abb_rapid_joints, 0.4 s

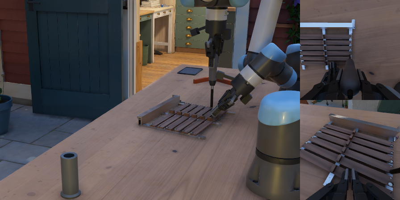R joints 56 26 139 198 115 -146, 307 1 39, 63 18 -76, 26 -97 -1, 6. L joints 47 15 96 111 90 39, 352 -95 195, 0 0 -100, -14 -99 0, 34. Camera 13 1418 513, 35 -89 -29, -93 -37 1
T_ROB_R: MoveAbsJ [56.0,25.8,139.4,198.3,115.3,-146.3], vmax, fine, tool0;
T_ROB_R: g_MoveTo 5.9;
T_ROB_L: MoveAbsJ [47.3,14.9,95.8,110.8,89.6,39.1], vmax, fine, tool0;
T_ROB_L: g_MoveTo 33.7;

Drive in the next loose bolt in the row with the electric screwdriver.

T_ROB_R: MoveAbsJ [55.9,26.3,139.4,198.5,115.2,-146.4], vmax, fine, tool0;
T_ROB_R: g_MoveTo 8.0;
T_ROB_L: MoveAbsJ [47.3,15.9,94.5,110.0,89.6,39.1], vmax, fine, tool0;
T_ROB_L: g_MoveTo 24.0;
